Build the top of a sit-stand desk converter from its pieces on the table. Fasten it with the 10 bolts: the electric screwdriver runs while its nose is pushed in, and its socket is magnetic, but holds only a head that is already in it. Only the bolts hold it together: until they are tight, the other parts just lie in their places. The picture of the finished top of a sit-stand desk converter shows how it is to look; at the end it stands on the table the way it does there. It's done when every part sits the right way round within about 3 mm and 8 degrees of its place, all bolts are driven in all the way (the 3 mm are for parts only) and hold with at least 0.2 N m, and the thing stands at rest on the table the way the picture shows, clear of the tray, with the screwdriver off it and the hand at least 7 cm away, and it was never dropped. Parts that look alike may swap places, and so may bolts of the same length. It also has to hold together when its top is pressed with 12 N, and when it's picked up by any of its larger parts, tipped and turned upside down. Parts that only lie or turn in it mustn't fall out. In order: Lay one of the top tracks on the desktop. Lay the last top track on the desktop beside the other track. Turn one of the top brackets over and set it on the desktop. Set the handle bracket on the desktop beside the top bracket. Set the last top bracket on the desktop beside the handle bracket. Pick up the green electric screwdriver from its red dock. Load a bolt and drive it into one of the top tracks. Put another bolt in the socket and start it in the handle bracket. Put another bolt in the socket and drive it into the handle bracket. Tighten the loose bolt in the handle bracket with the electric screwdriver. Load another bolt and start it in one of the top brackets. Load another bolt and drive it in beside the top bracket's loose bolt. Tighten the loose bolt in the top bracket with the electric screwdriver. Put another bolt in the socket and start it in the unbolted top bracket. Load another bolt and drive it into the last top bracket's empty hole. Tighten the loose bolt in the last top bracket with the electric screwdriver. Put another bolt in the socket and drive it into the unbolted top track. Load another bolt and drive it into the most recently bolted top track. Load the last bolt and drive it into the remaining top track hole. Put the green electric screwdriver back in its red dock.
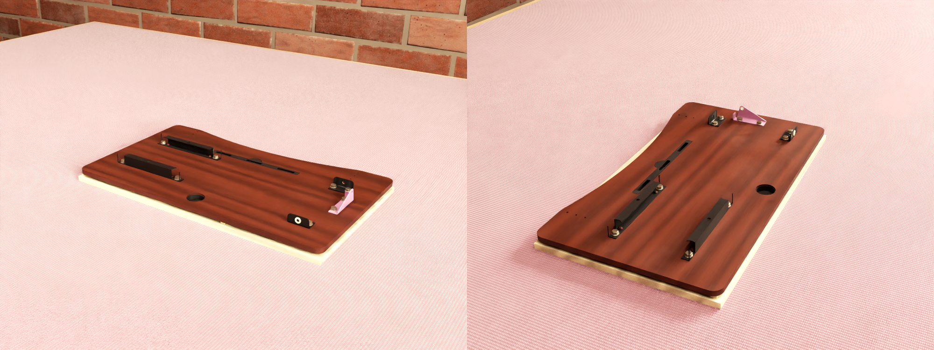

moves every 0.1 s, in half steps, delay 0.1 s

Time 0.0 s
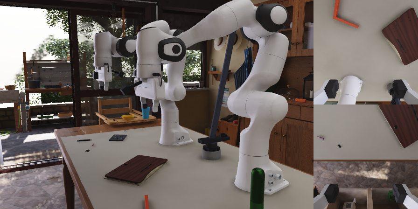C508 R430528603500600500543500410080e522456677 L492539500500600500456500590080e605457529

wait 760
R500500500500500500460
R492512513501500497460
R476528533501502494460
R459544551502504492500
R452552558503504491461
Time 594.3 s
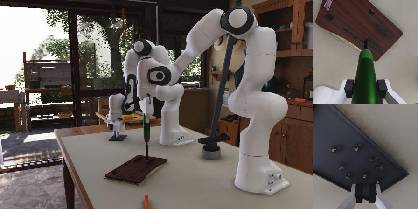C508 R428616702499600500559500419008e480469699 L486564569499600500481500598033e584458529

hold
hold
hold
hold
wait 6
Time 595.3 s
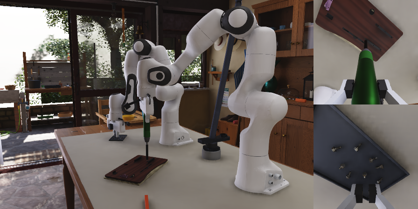C508 R428616702499600500559501419008e480469699 L486564569499600500480500598033e584458529

hold
hold
hold
hold
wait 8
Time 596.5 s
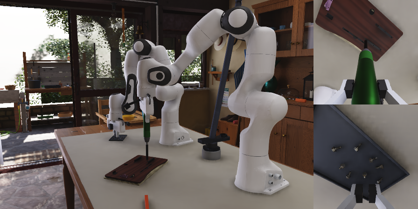C508 R428616702499600500559501419008e480469699 L486564569499600500480500598033e584458529

hold
hold
hold
hold
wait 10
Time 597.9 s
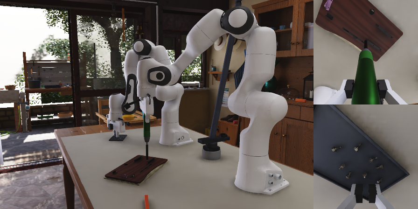C508 R428616702499600500559501419008e480469699 L486564569499600500480500598033e584458529

hold
hold
hold
hold
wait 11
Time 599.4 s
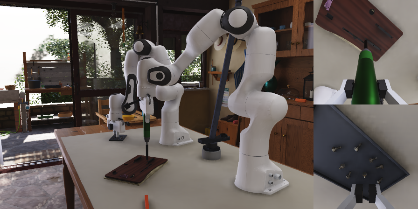C508 R428616702499600500559501419008e480469699 L486564569499600500480500598033e584458529

hold
hold
hold
hold
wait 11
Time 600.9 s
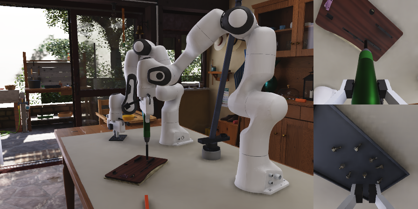C508 R428616702499600500559501419008e480469699 L486564569499600500480500598033e584458529

hold
hold
hold
hold
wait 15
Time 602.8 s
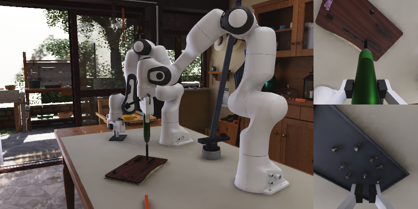C508 R428616702499600500559501419008e480469699 L486564569499600500480500598033e584458529

L498502501
L497504502499500498500
L497506502
L497506502
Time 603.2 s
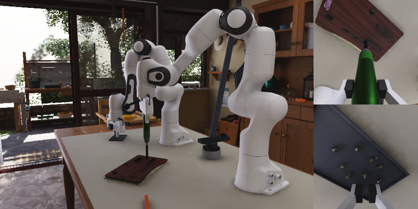C508 R428616702499600500559501419008e480469699 L486565570500600499480501598033e582458528

L498508501
L500506500
L500504500
L500500500
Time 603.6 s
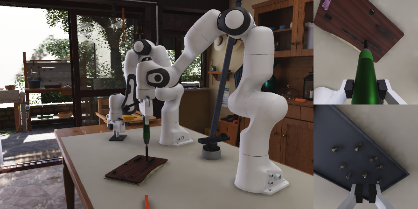C508 R428616702499600500559501419008e480469699 L486566570500600500481500598033e581458527

hold
hold
hold
hold
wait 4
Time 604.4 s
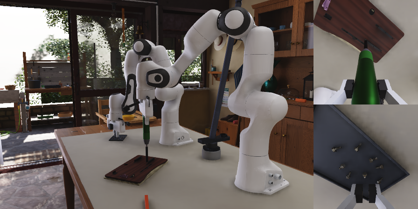C508 R428616702499600500559501419008e480469699 L486566570500600500480500598033e581458527

hold
hold
hold
hold
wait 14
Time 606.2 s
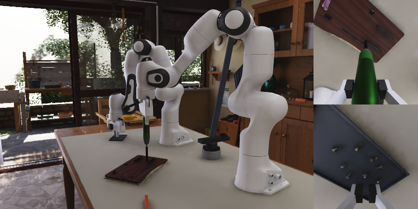C508 R428616702499600500559501419008e480469699 L486566570500600500480500598033e581458527

hold
hold
hold
hold
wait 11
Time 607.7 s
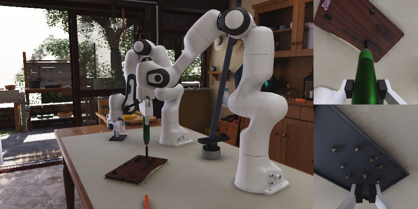C508 R428616702499600500559501419008e480469699 L486566570500600500480500598033e581458527

hold
hold
hold
hold
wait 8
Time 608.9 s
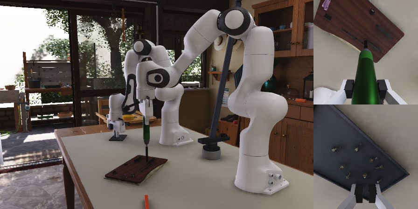C508 R428616702499600500559501419008e480469699 L486566570500600500480500598033e581458527

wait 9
L500500500
L500502500
L500506500
L500506500
L500506500
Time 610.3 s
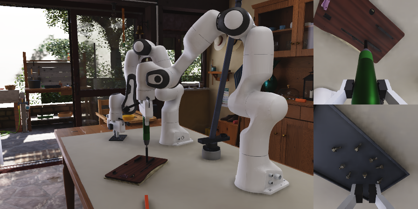C508 R428616702499600500559501419008e480469699 L486568570500600500480500598033e580459526

L500504500
L500506500
hold
hold
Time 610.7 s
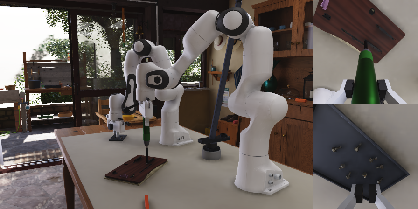C508 R428616702499600500559501419008e480469699 L486568570500600499480501598033e579459526

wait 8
L500502500
L500498500
L502494499
L502494499
L500492500
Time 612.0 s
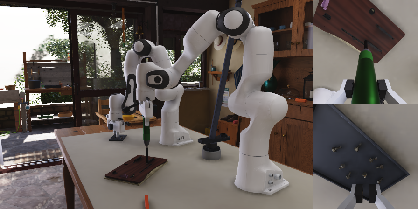C508 R428616702499600500559501419008e480469699 L486567570500600500481500598033e580458527

hold
hold
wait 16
L501496502499500503500
hold
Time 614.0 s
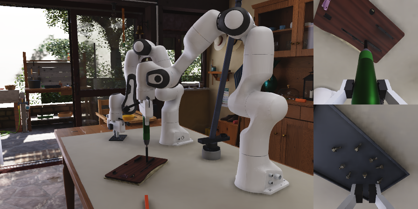C508 R428616702499600500559501419008e480469699 L486567570500600500480500598033e581458527

hold
hold
hold
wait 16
L502498499
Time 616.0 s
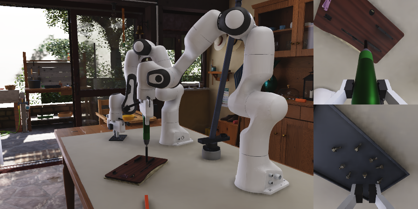C508 R428616702499600500559501419008e480469699 L486567570499600499480500598033e581458527

hold
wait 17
L500500500
L500504500
L500506500
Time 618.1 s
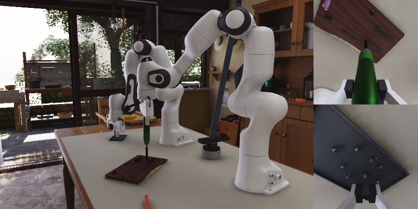C508 R428616702499600500559501419008e480469699 L486567570499600499480500598033e581458527

L500508500
L500508500
hold
hold
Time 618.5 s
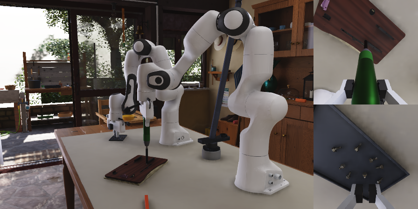C508 R428616702499600500559501419008e480469699 L486569570499600499480500598033e580459526

hold
hold
hold
hold
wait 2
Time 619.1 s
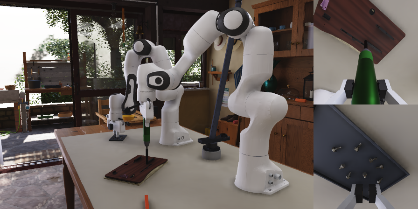C508 R428616702499600500559501419008e480469699 L486569570499600499480500598033e580459526

hold
hold
hold
hold
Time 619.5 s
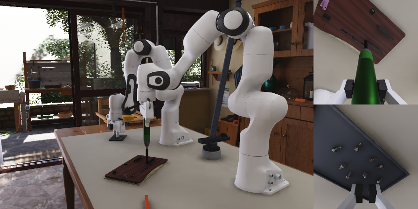C508 R428616702499600500559501419008e480469699 L486569570499600499480500598033e580459526

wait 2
L500502500
L500506500
L500508500
hold
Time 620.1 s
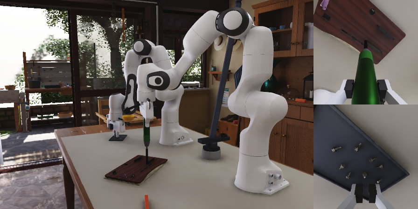C508 R428616702499600500559501419008e480469699 L486569570499600499480501598033e579459526

L502506499
L502508499
hold
L500508500
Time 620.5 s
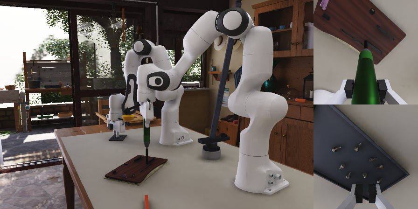C508 R428616702499600500559501419008e480469699 L486570570499600499480500598033e579459526

hold
L502508499
hold
L502508499
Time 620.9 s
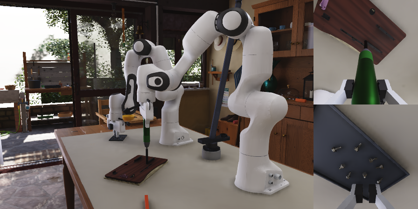C508 R428616702499600500559501419008e480469699 L486570570499600499480500598033e579459526

hold
hold
L502508499
hold
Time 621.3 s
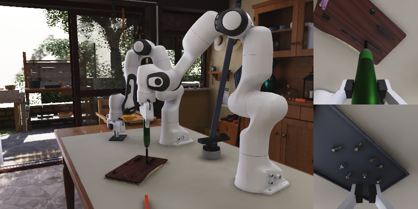C508 R428616702499600500559501419008e480469699 L486570570499600499480500598033e578459526

L502508499
L500508500
hold
L502508499
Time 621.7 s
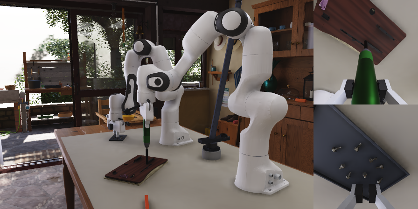C508 R428616702499600500559501419008e480469699 L486570570499600499480501598033e578459525

hold
L502508499
hold
L502508499
